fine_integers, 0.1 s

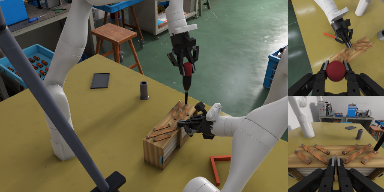R 389 -32 144, -13 92 -37, 99 14 0, 4. L 503 44 312, -20 -46 -87, -91 41 -1, 35. Camera -348 -544 945, 57 56 -60, 68 -73 -4
38870,-3159,14354,-13551,-15615,-9261,373,50319,4403,31246,14580,-22472,4023,3541

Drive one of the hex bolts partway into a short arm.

38769,-3135,13867,-13615,-15702,-9180,468,50316,4410,31184,14573,-22472,4022,2055
